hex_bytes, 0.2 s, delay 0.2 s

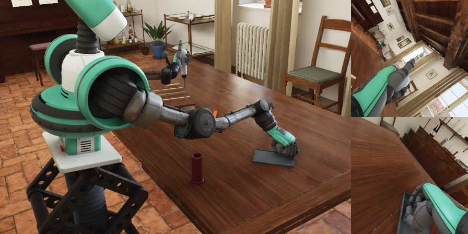R 393 708 1140, 5 100 -2, 85 -5 -52, 1, tips 17 35 106, 18 59 107, 6 43 74, -10 40 66, -21 39 59. L 73 419 1705, 92 -23 33, 36 11 -93, 0, tips 69 -94 79, 21 -34 76, 5 -28 65, -11 -27 61, -26 -30 66. Base. Camera 706, -2 41 91, 100 4 0

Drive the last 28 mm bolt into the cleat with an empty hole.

7FE7FD804800800800FFF8027FB8117FE80180E8017FF7DA8008007E8800800800800800800800800800FFF800800800800800800800800800800800800800800800800800800
